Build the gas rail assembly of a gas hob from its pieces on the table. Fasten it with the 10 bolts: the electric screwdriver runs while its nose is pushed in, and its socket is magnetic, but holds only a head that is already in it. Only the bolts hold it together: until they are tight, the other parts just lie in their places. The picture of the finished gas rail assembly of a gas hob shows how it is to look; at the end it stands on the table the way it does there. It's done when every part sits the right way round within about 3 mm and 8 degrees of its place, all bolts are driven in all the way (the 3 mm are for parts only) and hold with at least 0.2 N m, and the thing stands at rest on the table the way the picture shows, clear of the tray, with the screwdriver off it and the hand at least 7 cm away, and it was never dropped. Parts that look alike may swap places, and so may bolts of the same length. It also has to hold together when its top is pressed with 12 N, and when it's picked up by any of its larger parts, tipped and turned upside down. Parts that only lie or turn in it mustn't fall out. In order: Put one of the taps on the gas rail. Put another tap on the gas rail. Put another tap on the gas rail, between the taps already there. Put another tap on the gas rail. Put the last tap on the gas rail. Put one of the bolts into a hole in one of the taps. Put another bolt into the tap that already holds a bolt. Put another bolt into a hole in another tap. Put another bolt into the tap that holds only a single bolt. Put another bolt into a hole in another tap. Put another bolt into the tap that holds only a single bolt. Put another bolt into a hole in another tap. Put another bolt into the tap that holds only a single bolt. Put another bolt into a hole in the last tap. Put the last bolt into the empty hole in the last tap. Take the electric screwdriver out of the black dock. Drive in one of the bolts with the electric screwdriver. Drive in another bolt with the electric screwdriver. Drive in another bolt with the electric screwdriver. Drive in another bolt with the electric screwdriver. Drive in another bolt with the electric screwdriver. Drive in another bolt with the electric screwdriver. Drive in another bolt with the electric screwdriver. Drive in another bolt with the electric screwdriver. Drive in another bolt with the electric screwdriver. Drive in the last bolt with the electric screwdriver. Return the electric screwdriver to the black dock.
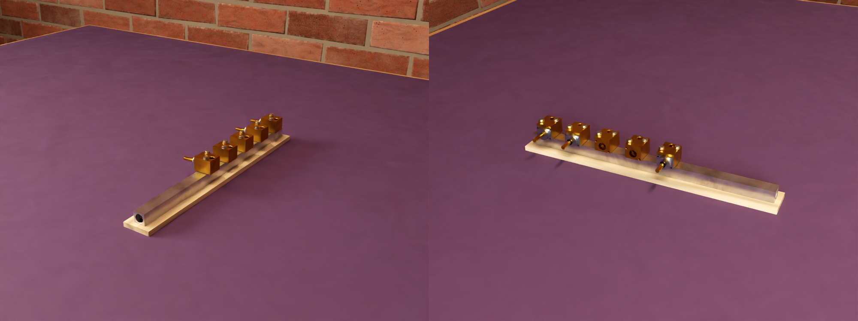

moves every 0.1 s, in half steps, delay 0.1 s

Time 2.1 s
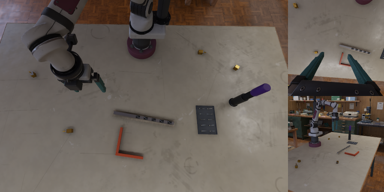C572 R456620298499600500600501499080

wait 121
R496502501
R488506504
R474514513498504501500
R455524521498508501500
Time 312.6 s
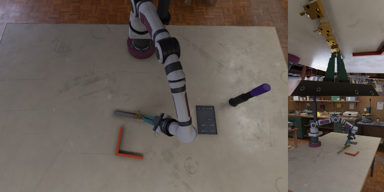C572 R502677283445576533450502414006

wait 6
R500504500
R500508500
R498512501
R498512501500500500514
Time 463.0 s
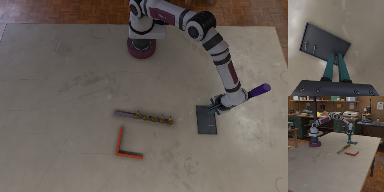C572 R585691295501600500468500595012

R500504500
hold
hold
R500500500500500500488
hold
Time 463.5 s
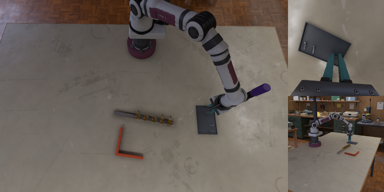C572 R585691295500600500468500595012

hold
hold
hold
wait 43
R500496500
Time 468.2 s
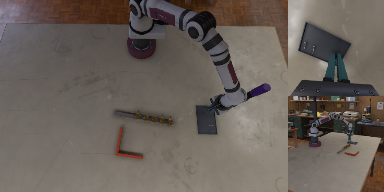C572 R585691295500600500468500595006

R497490500
R485476497497500505500
R471464493494500515500
R454462491488498530500
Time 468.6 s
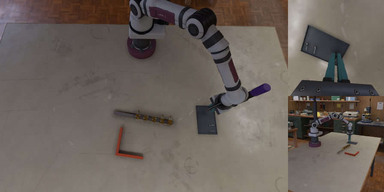C572 R583688295498600498468501595006

R439468488481496543500
R432472486478494549500
R429476482477494552500
R429478482477496552500
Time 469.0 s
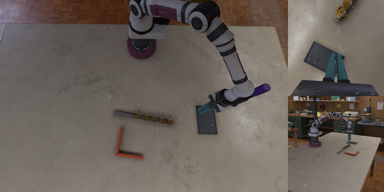C572 R570681292470594485464503593006

R429480482477496552500
R428478484476494553500
R428478484476494553500
R431476484477496552500
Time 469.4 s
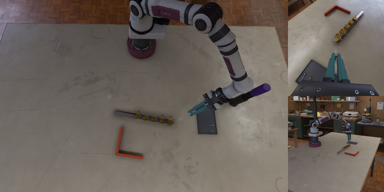C572 R554676288439573469459505591006

R431478484477496552500
R429478482476494553500
R429478482476494553500
R428482484477496552500
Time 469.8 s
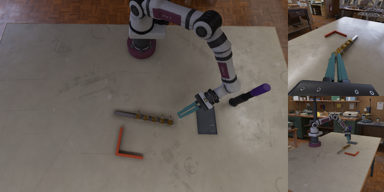C572 R539671284420541457454503589006

R429488485479496548500
R444504488484496534500
R460518491491496518500
R476522496496498508500
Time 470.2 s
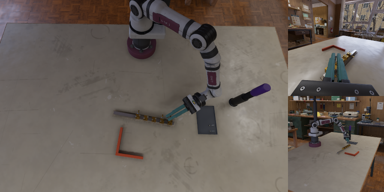C572 R526670281413511451451501587006

R490516498
R499508498
hold
hold
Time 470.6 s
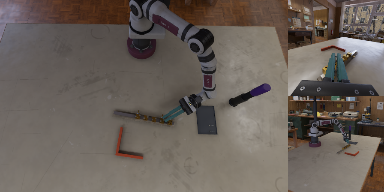C572 R524673281413509451451501587006

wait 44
R500502500
R501506502
R501510502
R500510500
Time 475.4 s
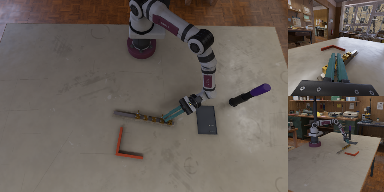C572 R524674281413509451451501587006

R500508500
hold
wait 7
R500502500
R500508500
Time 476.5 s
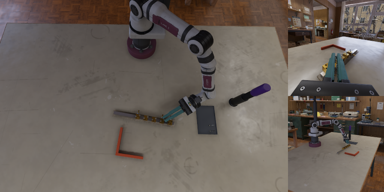C572 R524675281413509451451501587006

R500514500
R500518500
R500516500500500500514
R500508500500500500507
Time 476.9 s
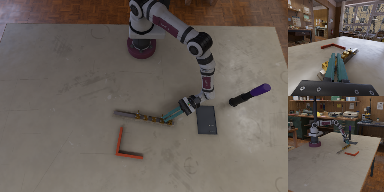C572 R524678281413509451451501587006

hold
hold
hold
hold
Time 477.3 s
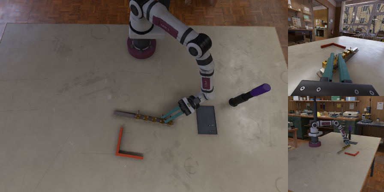C572 R524679281413509451451501587013

hold
hold
hold
hold
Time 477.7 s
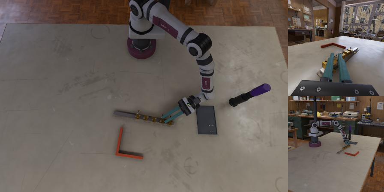C572 R524679281413509451451501587013

hold
hold
hold
hold
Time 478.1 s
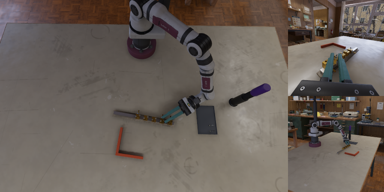C572 R524679281413509451451501587013

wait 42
R500498500
R500492500
R510478500500500497500
R524466498502502493500
R543472496508506478500
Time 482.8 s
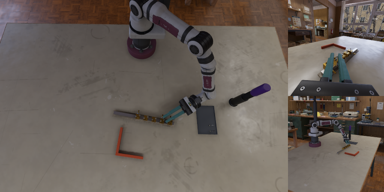C572 R526675281413510451451501587013

R559486494511510463503
R568496492514510453500
R568500492514510450500
R566500493515510449500
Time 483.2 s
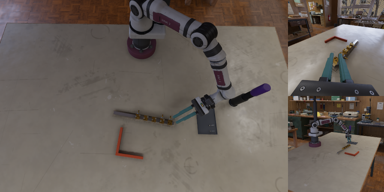C572 R538673280417538459458506590016

R565500494515510449500
R565500494515510449500
R567500494515510449500
R567502494514510450500
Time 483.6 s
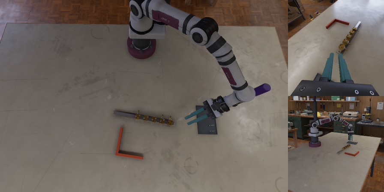C572 R553673279434569471468510594016

R566504493514512450500
R565506491515512449500
R563510493515510449500
R563516493515510449500
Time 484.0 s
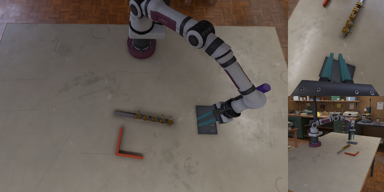C572 R567674277461591484480509598016

R561522492515510449500
R558532492515510449500
R555542494515510452500
R537548495511508463500
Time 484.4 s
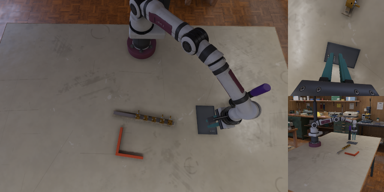C572 R580679276495600496490503599016

R519548498505506478500
R507538499
R502522499
R502508499500500497500
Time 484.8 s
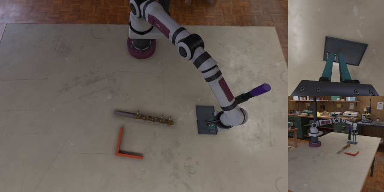C572 R584688276508600500493501600016

hold
R499500498500500500500
hold
hold
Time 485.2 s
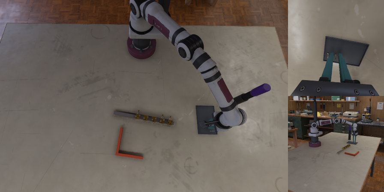C572 R584688276509600500493500600016

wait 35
R500504500
R500508500
R500510500
R500510500
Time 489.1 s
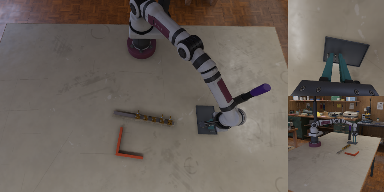C572 R584689276509600500493500600016

R499508498
R499506498
R500504500
hold
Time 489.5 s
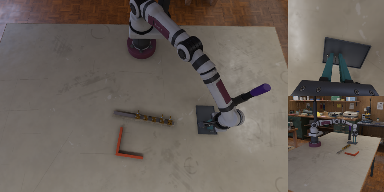C572 R584691276509600500493500600016

hold
R500500500500500500484
hold
hold
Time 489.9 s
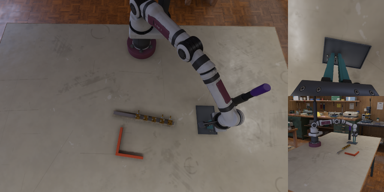C572 R584691276509600500493500600006

hold
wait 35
R500496500
R497488500
R483474501498498510500
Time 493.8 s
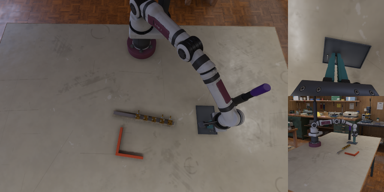C572 R584690276509600500493500600006

R468462502494496521500
R454464504489492534500
R446472503488488546500
R441478504487488551500
